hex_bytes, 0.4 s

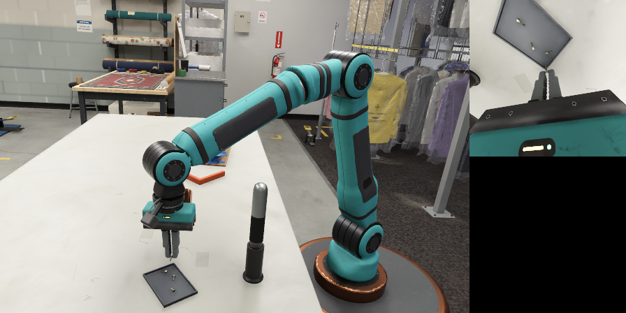R -122 497 691, 4 100 1, -100 4 7, 6. Base. Camera 534, 2 34 94, 100 -5 0

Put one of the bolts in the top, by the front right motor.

3507CA7B586766E888FFF800800800
